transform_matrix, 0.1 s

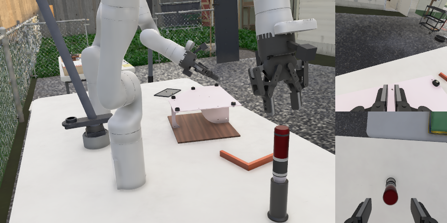R 351 -638 285, 2 -22 -97, -100 -7 0, 60. L 495 -5 201, 69 -50 -53, -48 -86 20, 10. Camera -79 -1207 510, 28 91 -32, 95 -31 -6
right matrix: 0.063 -0.998 0.016 0.351 -0.972 -0.065 -0.224 -0.638 0.225 -0.002 -0.974 0.285; gripper: 0.060
left matrix: 0.551 -0.475 0.686 0.495 -0.115 -0.858 -0.501 -0.005 0.827 0.197 -0.527 0.201; gripper: 0.010

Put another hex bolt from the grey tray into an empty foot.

right matrix: 0.063 -0.998 0.016 0.351 -0.972 -0.065 -0.225 -0.638 0.226 -0.001 -0.974 0.286
left matrix: 0.650 -0.342 0.679 0.505 -0.035 -0.906 -0.422 0.036 0.759 0.250 -0.601 0.201
